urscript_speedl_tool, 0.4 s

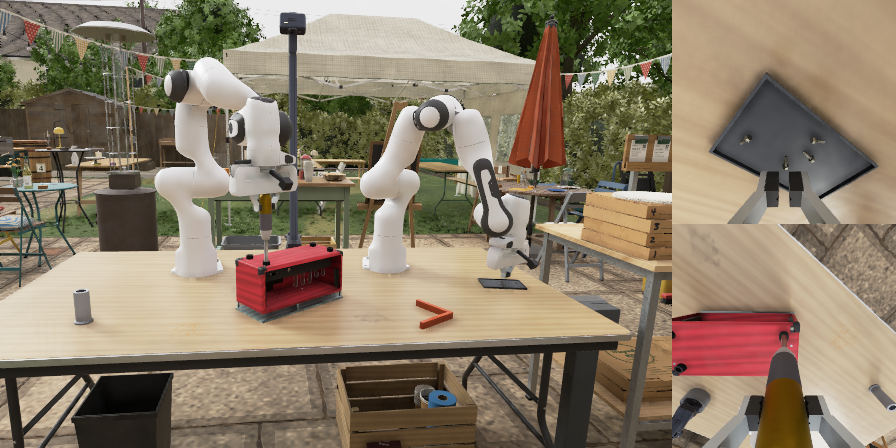R -188 200 1244, 2 100 -1, -72 1 -70, 34. L 616 482 1583, -4 100 5, -81 0 -59, 8. Camera 1281, 0 19 98, 100 -2 0

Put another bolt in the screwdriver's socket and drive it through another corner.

speedl(in_tool([0.000, 0.000, 0.000, 0.00, 0.00, 0.00]), a=5) # right
rq_move(179) # right
speedl(in_tool([0.000, 0.000, 0.026, 0.00, 0.00, 0.07]), a=5) # left
rq_move(198) # left
